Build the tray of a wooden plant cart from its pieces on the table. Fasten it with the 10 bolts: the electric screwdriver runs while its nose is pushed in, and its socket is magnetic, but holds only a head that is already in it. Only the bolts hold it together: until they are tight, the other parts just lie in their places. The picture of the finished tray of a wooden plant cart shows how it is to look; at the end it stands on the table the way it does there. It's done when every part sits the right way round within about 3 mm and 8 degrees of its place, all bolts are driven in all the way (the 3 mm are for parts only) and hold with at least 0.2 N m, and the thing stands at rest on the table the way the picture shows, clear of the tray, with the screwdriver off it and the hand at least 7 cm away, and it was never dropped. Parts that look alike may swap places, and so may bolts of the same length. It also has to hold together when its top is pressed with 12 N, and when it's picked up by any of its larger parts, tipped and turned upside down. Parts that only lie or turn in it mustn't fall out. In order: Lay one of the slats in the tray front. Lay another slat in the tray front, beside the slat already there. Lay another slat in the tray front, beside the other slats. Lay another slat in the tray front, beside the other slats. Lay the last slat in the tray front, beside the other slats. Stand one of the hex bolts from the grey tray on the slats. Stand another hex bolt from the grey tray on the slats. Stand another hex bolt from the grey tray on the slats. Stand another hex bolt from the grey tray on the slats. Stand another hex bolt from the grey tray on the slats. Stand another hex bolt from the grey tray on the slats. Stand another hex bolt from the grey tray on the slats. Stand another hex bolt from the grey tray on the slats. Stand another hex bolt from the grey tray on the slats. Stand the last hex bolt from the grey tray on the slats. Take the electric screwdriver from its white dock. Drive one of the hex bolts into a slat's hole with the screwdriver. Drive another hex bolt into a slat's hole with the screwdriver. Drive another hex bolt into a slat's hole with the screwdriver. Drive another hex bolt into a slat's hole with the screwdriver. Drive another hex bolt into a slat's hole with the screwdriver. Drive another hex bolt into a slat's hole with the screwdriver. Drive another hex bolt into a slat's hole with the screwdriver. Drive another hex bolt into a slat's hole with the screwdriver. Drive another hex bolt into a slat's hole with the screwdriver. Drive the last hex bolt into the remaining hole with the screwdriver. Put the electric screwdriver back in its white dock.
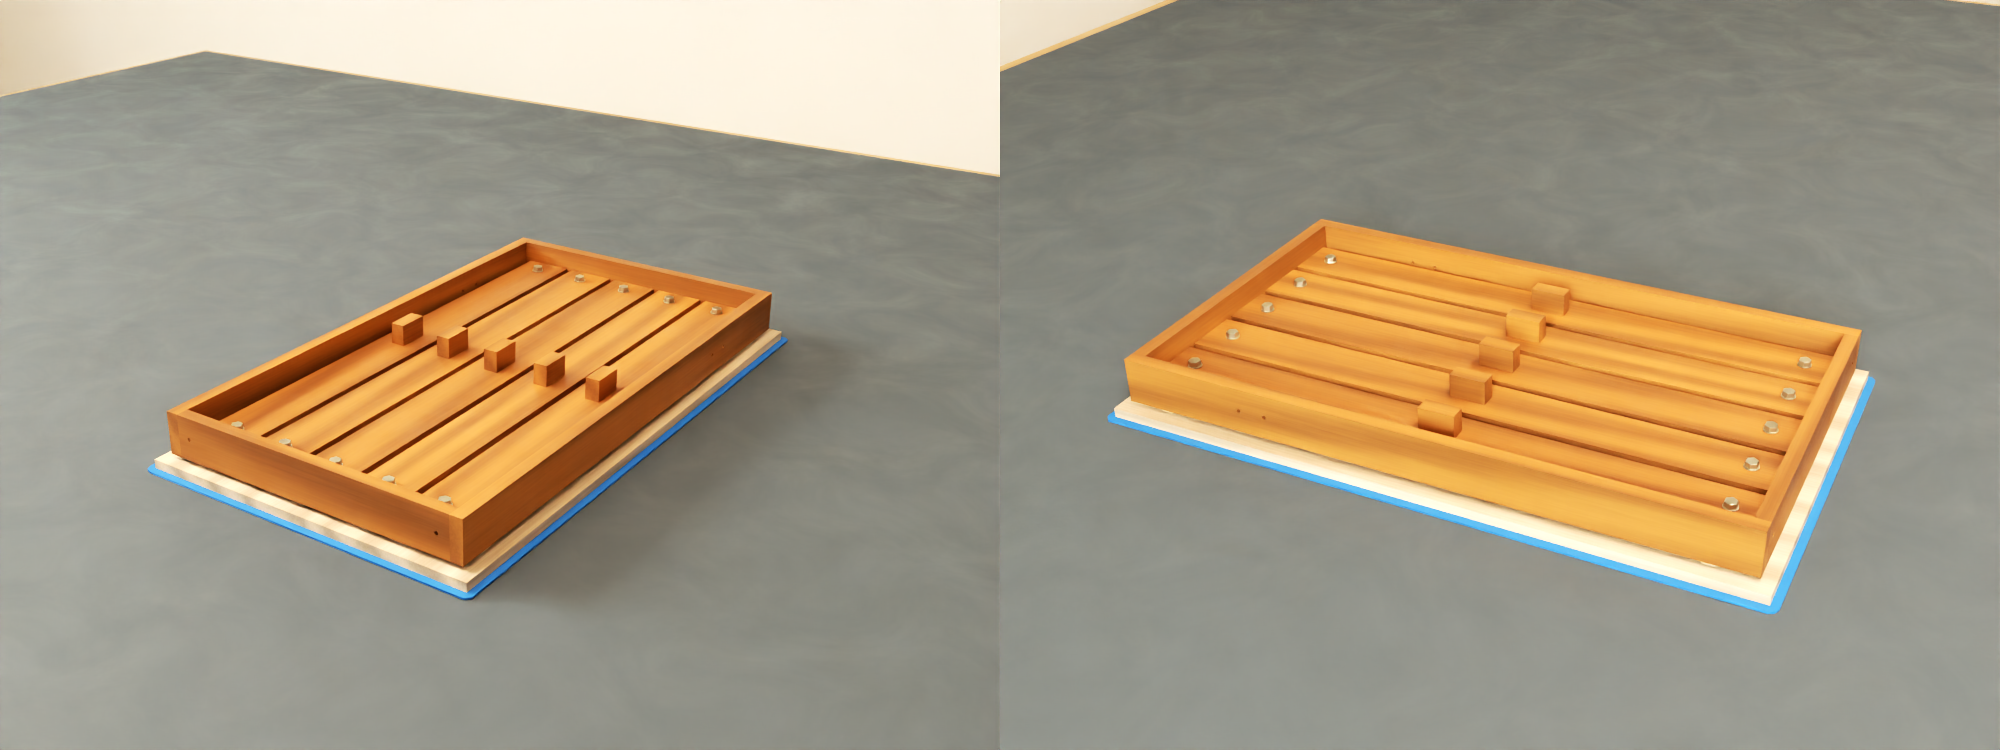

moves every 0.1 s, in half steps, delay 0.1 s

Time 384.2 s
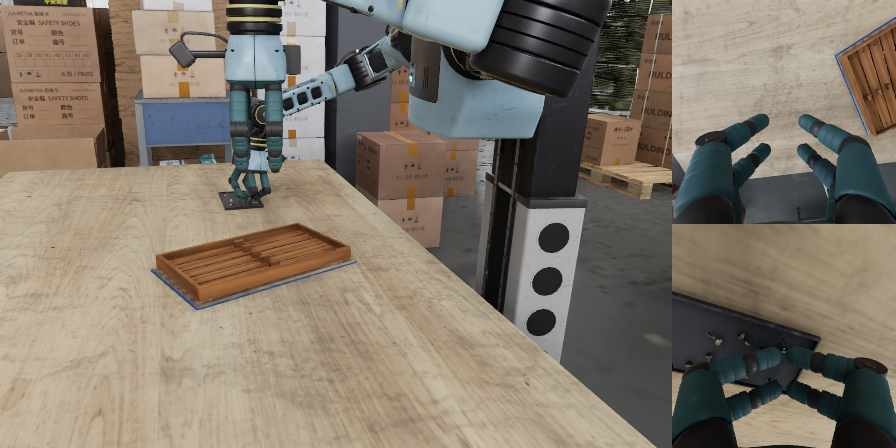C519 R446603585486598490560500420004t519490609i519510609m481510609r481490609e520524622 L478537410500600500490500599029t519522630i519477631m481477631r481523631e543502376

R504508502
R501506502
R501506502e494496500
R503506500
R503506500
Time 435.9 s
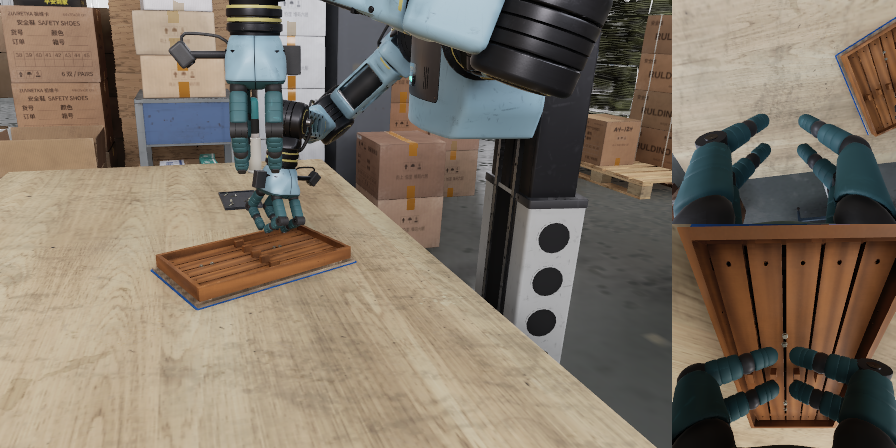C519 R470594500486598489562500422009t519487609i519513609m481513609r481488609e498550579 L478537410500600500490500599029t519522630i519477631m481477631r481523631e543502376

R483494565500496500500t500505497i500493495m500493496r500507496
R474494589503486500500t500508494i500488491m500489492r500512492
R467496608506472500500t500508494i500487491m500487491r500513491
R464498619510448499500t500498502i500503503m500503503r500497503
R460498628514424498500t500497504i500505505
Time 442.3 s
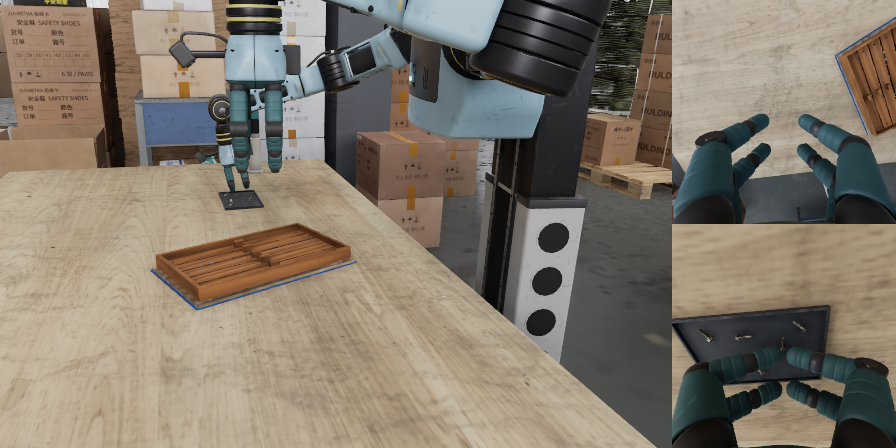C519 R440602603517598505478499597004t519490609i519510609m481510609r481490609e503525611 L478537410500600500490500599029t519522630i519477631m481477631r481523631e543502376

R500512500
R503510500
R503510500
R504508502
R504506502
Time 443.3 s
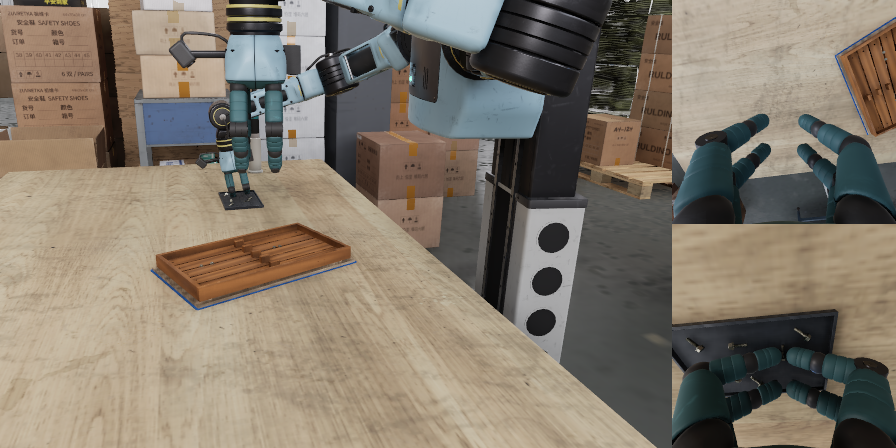C519 R440605603517598505478499598004t519490609i519510609m481510609r481490609e502526610 L478537410500600500490500599029t519522630i519477631m481477631r481523631e543502376

R503504500
R503498500
hold
R501498502t500499501i500500501
hold
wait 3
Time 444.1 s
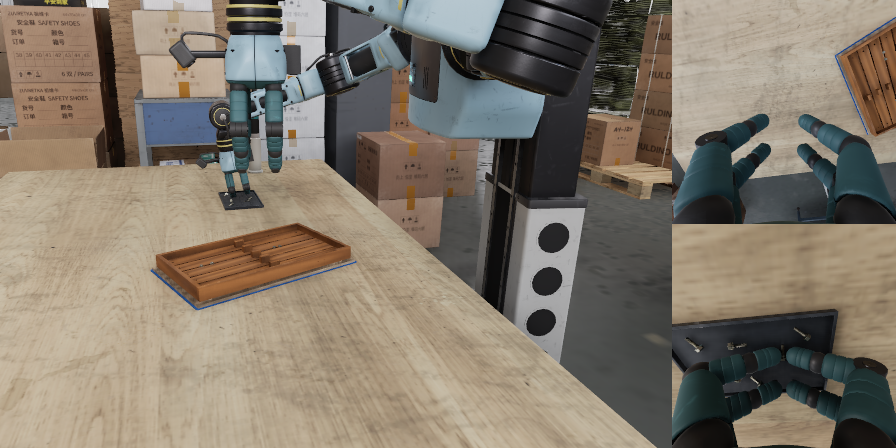C519 R441606603517598505478499598004t519490609i519510609m481510609r481490609e503526610 L478537410500600500490500599029t519522630i519477631m481477631r481523631e543502376

hold
R502500499t500501500i500499500m500499500r500501500
Rt500505500i500495500m500495500r500505500
R500500497
Rt500503500i500497500m500497500r500502500
R502502499t500504497i500493495m500493495r500506496
Rt500505496i500492494m500491493r500509494
Rt500502498i500496497m500494496r500506496
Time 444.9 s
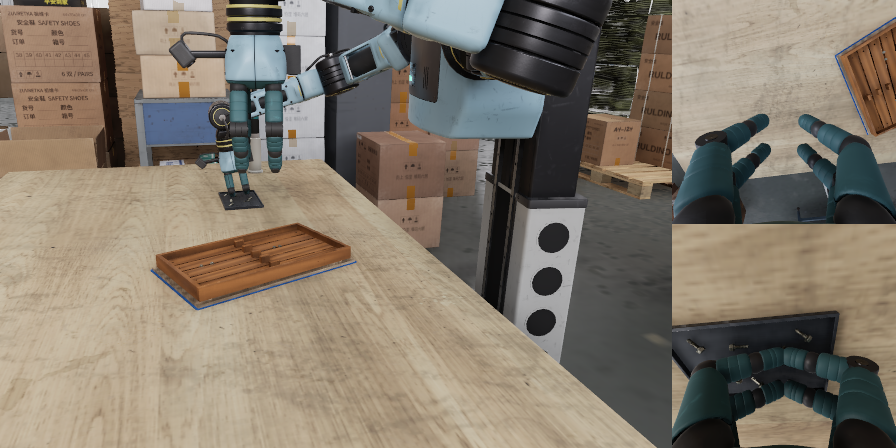C519 R440606603517598505478499598000t519495608i519505608m481506609r481494609e502526610 L478537410500600500490500599029t519522630i519477631m481477631r481523631e543502376

R503500500t500503498i500495497
R502498499m500494496r500506496
R502494499t500504498i500494496m500493495r500507495
R502492499t500504497i500493495m500492494
R503486500t500505497r500508494
R504478502t500505496i500492494m500491493
R507472502i500491493r500509493
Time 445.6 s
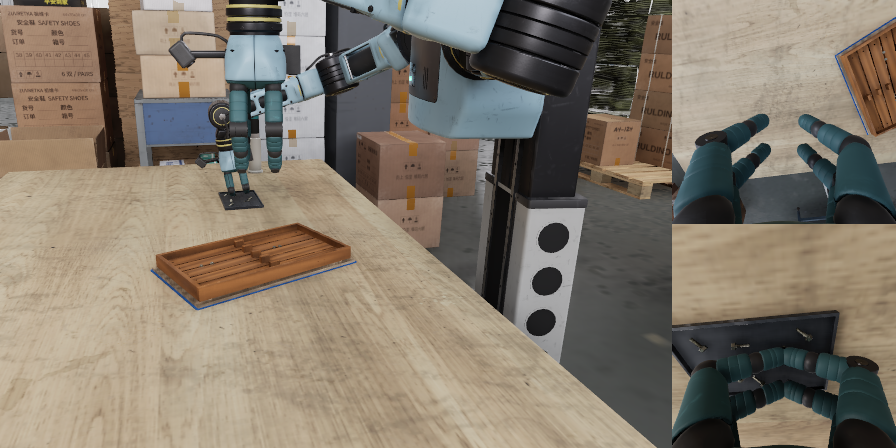C519 R440605602517598505478499598000t519495609i519505609m481505609r481495609e502526610 L478537410500600500490500599029t519522630i519477631m481477631r481523631e543502376

R508470503
R507476502t500506495i500490492m500490492r500510492
Rm500489491r500511492
Rt500507494i500489491r500511491
Rm500488490
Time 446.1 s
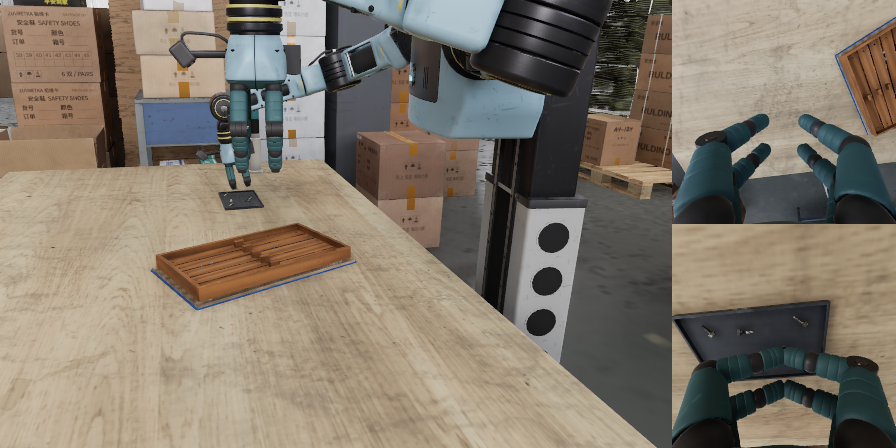C519 R441600603517598505478499598000t519495609i519505609m481505609r481495608e504524612 L478537410500600500490500599029t519522630i519477631m481477631r481523631e543502376

Ri500488490r500512490
Rt500508493m500487489
Ri500487489r500513489
Rm500486488
Ri500486488r500514488
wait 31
R502496496
R504492489
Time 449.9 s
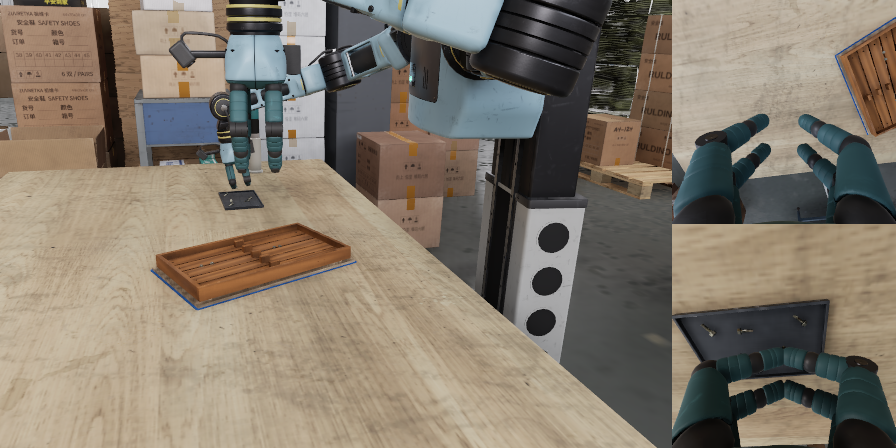C519 R441600603517598505478499598000t519495609i519505609m481505609r481495608e504524612 L478537410500600500490500599029t519522630i519477631m481477631r481523631e543502376

R506484473t500509493
R510478454
R513472430498496501500
R519472409497494500500
R523474392499492498500
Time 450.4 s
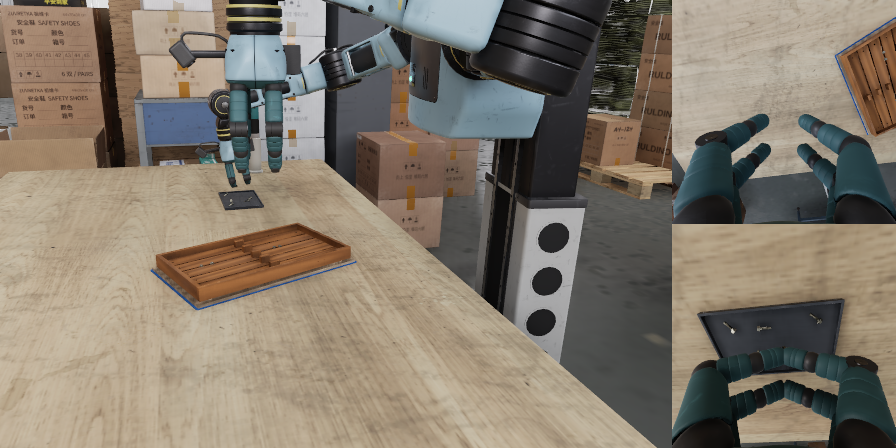C519 R442597597517598505478499597000t519495609i519505609m481505609r481495608e504523613 L478537410500600500490500599029t519522630i519477631m481477631r481523631e543502376

R523480381499490498500t500509492
R525488374500488500500
R526496371500486500500
R526500368499484498500
R526500368499484498500
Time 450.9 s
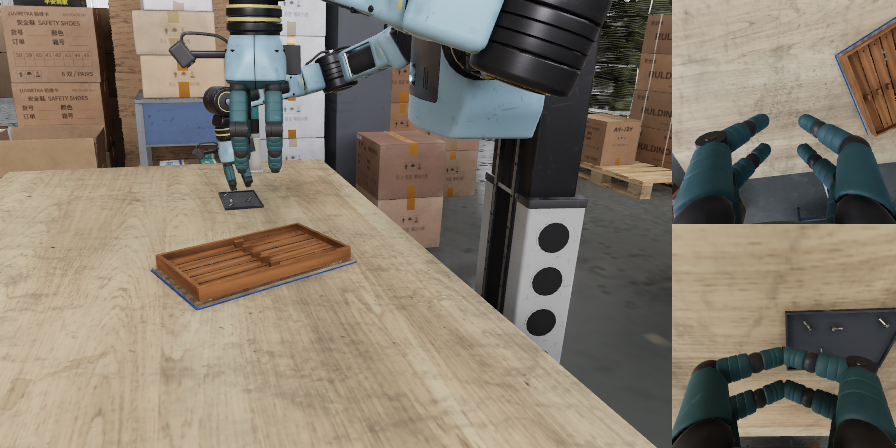C519 R446594574516599506471499596000t519495609i519505609m481505609r481495608e501525609 L478537410500600500490500599029t519522630i519477631m481477631r481523631e543502376

R527498367497484500500
R527496367498486501500
R526496366498486501500
R523496365498486501500
R523498368500484500500
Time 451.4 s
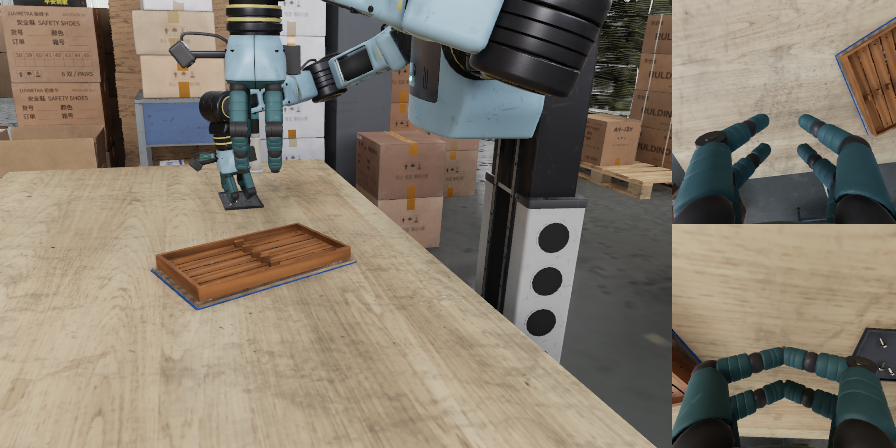C519 R450594548515599507461499592000t519495609i519505609m481505609r481495608e494530599 L478537410500600500490500599029t519522630i519477631m481477631r481523631e543502376

R521496370499484498500
R524496373499484498500
R527496373498484501500
R528498374498484501500
R530498373498484501500
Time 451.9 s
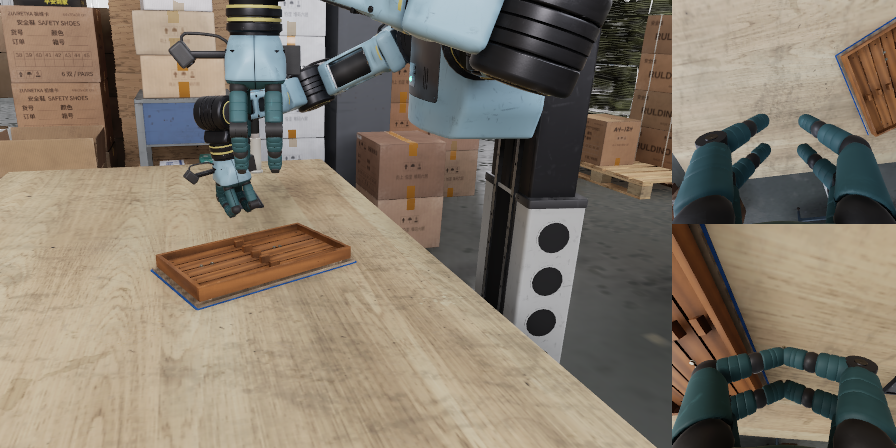C519 R453594523515598509451499587000t519495609i519505609m481505609r481495608e486533582 L478537410500600500490500599029t519522630i519477631m481477631r481523631e543502376

R527498373498484501500
R524498370498486501500
R524500373498486501500
R523504381498486501500
R522506398498488501500
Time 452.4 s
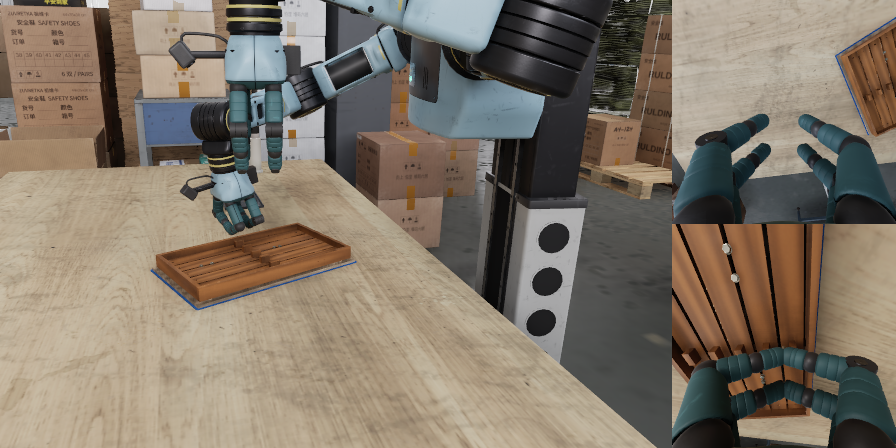C519 R458594497514598511443499582000t519495609i519505609m481505609r481495608e483533561 L478537410500600500490500599029t519522630i519477631m481477631r481523631e543502376

R518508420498490501500
R514510446
R509510468498496501500
R505508485
hold
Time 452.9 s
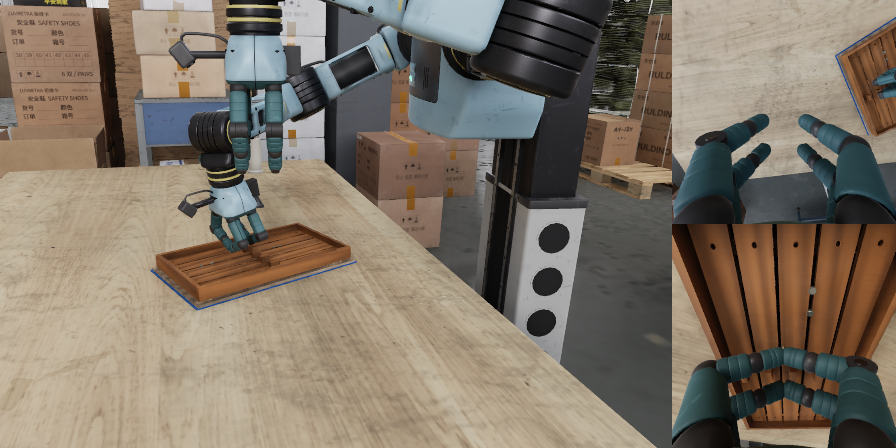C519 R461595482514598512438499578000t519495609i519505609m481505609r481495608e484532545 L478537410500600500490500599029t519522630i519477631m481477631r481523631e543502376

hold
hold
R501500502
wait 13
Ri500486487
R503500503
R503506503
R504514505
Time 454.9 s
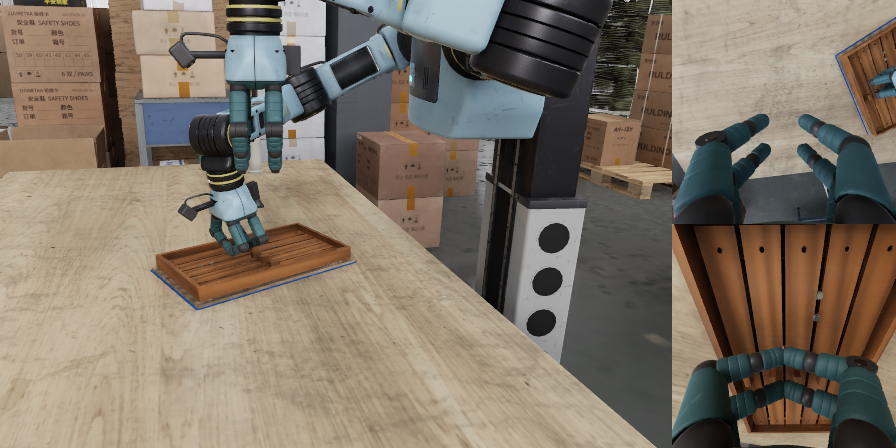C519 R461596481513598511437499578000t519495609i519505609m481505609r481495608e485533544 L478537410500600500490500599029t519522630i519477631m481477631r481523631e543502376

R504518505
R504520505
R503516503
R504512502
R503508500
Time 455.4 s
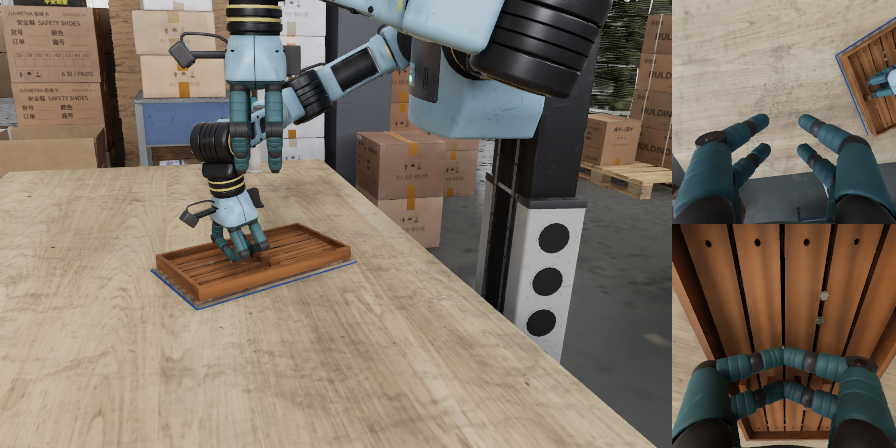C519 R461600481513598511437499578000t519495609i519505609m481505609r481495608e485534544 L478537410500600500490500599029t519522630i519477631m481477631r481523631e543502376

hold
R501502502
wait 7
Rt500506495i500491492m500490492r500509492
Rt500501499i500498498m500498498r500502498
Rt500498500i500502500m500502500r500498500
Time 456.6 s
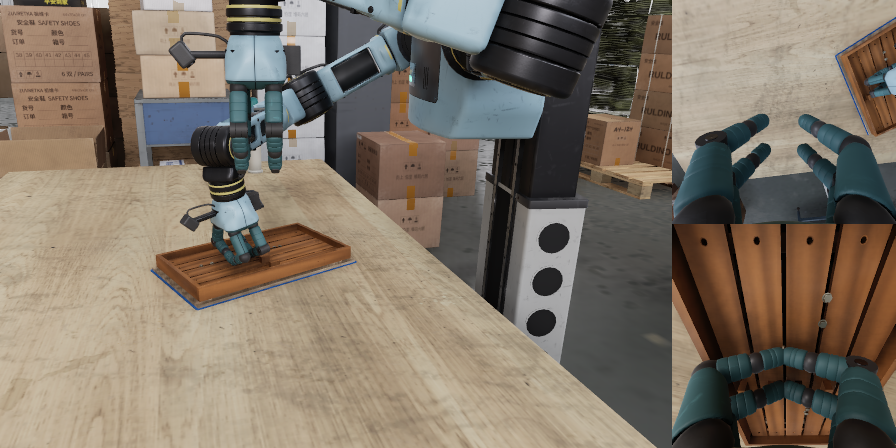C519 R461601481513598511437499578000t519495609i519505609m481505609r481495608e485534544 L478537410500600500490500599029t519522630i519477631m481477631r481523631e543502376

Rt500496500i500504500m500504500r500497500
Rt500493500i500508500m500506499r500494499
Ri500506500m500505500r500495500
hold
hold
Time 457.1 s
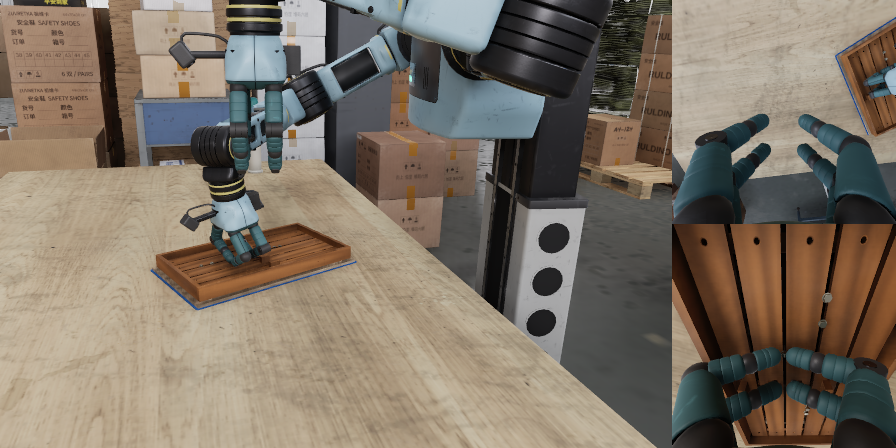C519 R461601481513598511437499578006t519489609i519511609m481511609r481489608e485534544 L478537410500600500490500599029t519522630i519477631m481477631r481523631e543502376

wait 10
R503494503
R503488503
R503480503
R504472505
R507466508
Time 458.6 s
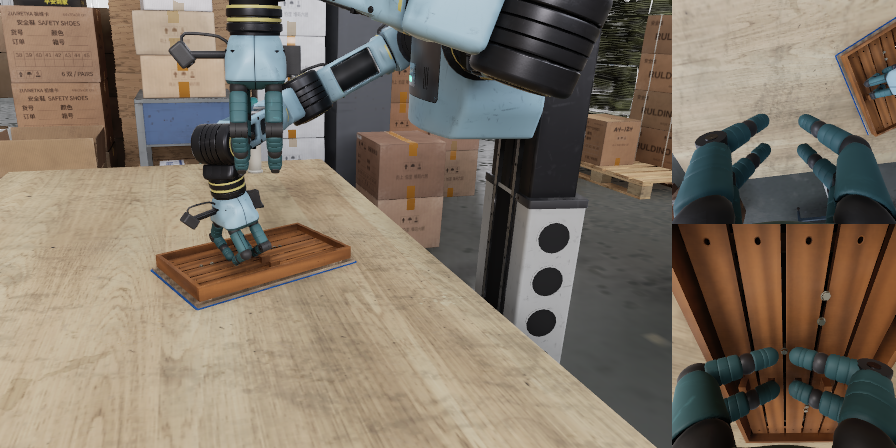C519 R461600481513598511437499578009t519488609i519512609m481512609r481488609e485534544 L478537410500600500490500599029t519522630i519477631m481477631r481523631e543502376

R508466509
hold
hold
R503494503
hold
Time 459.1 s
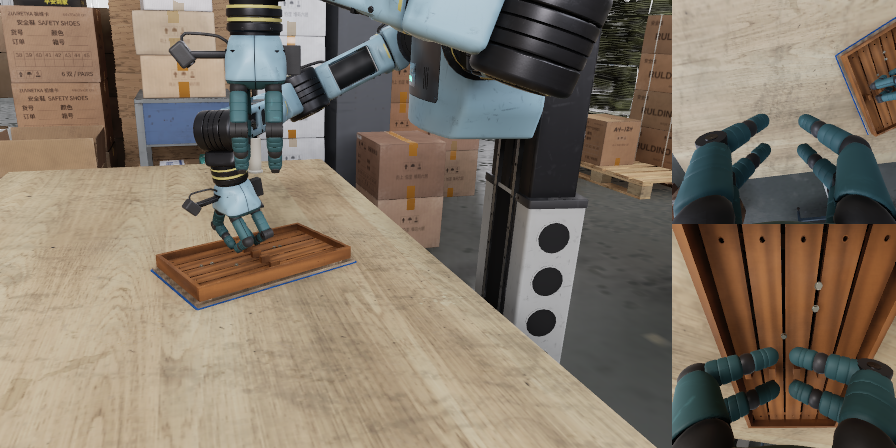C519 R462594482513599511437500578009t519488609i519512609m481512609r481488609e484532546 L478537410500600500490500599029t519522630i519477631m481477631r481523631e543502376

hold
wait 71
R501498507
R499496517
R495494537i500499500m500499500r500501500e498508531
R489492563t500503498i500494497m500494497r500505497
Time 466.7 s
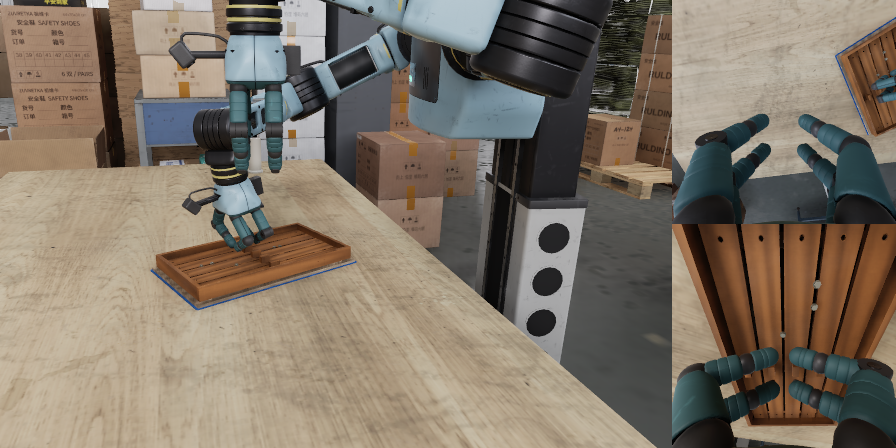C519 R462594483513599511437499578009t519488609i519512609m481512609r481488609e484532547 L478537410500600500490500599029t519522630i519477631m481477631r481523631e543502376

R483492590t500507495i500489492m500489492r500510492
R478494612t500509493i500487489m500486489r500513489
R474498629t500499503i500503503m500503503r500498503
R472500638502498499500t500497504
R469502644502496499500i500505505
